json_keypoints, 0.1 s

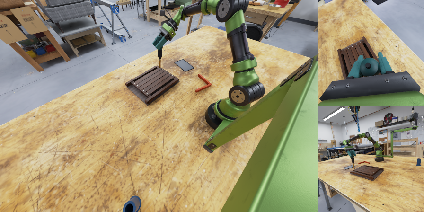R 549 -21 206, 25 72 -64, 94 -34 -1, 41. Camera 32 450 536, 41 -40 -82, -69 -72 0
{"arm": {"points": [519.6, -108.0, 283.7, 520.5, -10.9, 206.8, 578.3, -31.5, 205.9]}}

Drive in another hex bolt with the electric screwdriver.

{"arm": {"points": [518.6, -108.6, 279.8, 524.2, -13.2, 202.8, 572.8, -30.6, 202.1]}}
